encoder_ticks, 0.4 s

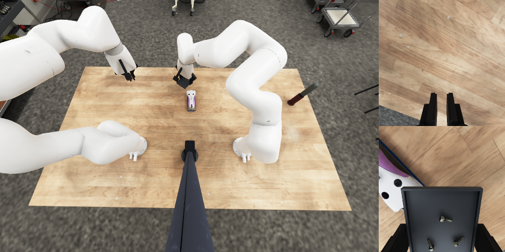R joints 69 32 -34 102 22 53 -116, 501 31 101, 0 0 -100, 62 79 0, 78. L joints 26 -34 -20 140 -11 72 -139, 378 317 261, 0 0 -100, -46 89 0, 12. Camera -104 1 782, 36 0 -93, 1 -100 0
2829,2409,1659,3204,2293,2655,723,78,2349,1667,1823,3641,1917,2870,462,12

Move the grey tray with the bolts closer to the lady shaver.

2832,2485,1702,3092,2305,2684,742,60,2349,1666,1823,3641,1917,2870,462,12
